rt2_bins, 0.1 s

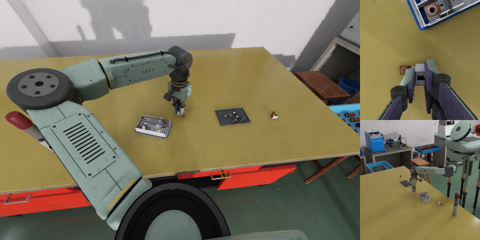R 693 -58 53, 0 0 -100, 71 71 0, 12. Base. Camera 232 -8 539, 63 -7 -77, -11 -99 0

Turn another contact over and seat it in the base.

0 128 129 136 128 128 123 255 128 128 128
